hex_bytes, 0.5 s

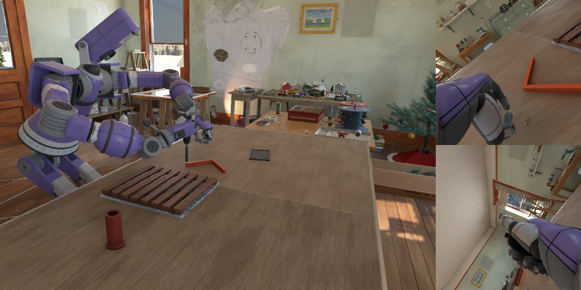R -106 227 1146, 10 -33 94, 98 -11 -15, 0, tips 67 95 79, 21 34 77, 5 29 63, -11 28 59. L -59 411 1353, 3 100 -2, -89 3 45, 0, tips 17 -36 106, 19 -58 108, 6 -44 74, -10 -40 66. Base. Camera 1237, 1 29 96, 100 -2 0

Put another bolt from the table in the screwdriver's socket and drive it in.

800800800800800800FFF8008008008008008008008008008008008008068398278027EF3AAFFF800800800800800800800800800800800800800800800
